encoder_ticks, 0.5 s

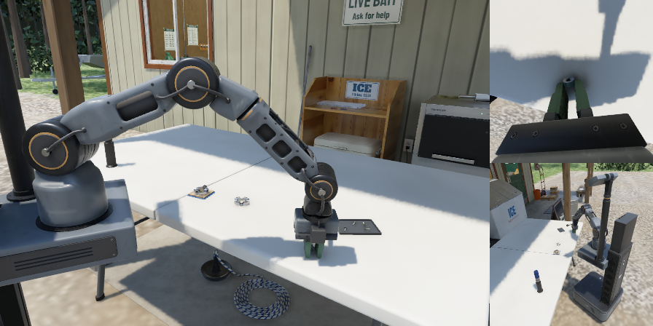R joints 23 59 76 10 45 -95, 577 -195 16, 5 11 -99, 90 -43 0, 16. Torso joints 480. Base. Camera 154 -773 475, 37 87 -32, 92 -39 0
2312,2720,2911,2166,2558,968,16,480,0,0,2048

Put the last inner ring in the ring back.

2309,2723,2908,2147,2560,985,28,480,0,0,2048
